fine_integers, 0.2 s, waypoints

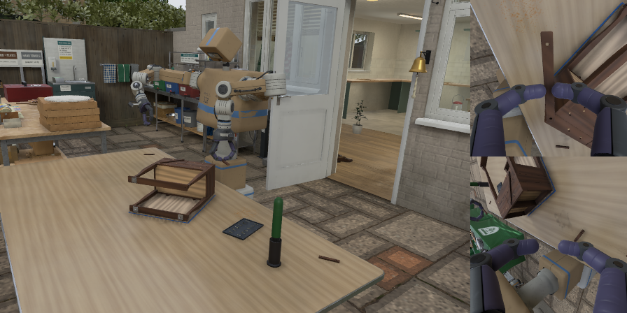R 382 -173 282, 0 71 -70, 0 -70 -71, 21, tips 0 -19 130, 0 19 131. L 301 405 207, 1 0 -100, 98 -19 1, 6, tips 0 12 129, 0 -11 129. Base. Camera 1137 1616 654, -57 -77 -28, -81 59 4
38168,-17318,28237,-23530,-55,-20,2145,0,-1932,13022,0,1873,13105,30103,40494,20723,24230,19914,128,593,0,1181,12938,0,-1072,12930,0,0,0

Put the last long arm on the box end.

38190,-17362,28216,-23531,-48,-14,2141,0,-1860,13019,0,1809,13111,31271,36579,21186,24278,19948,18,0,0,547,12544,0,-72,12344,-2,0,1
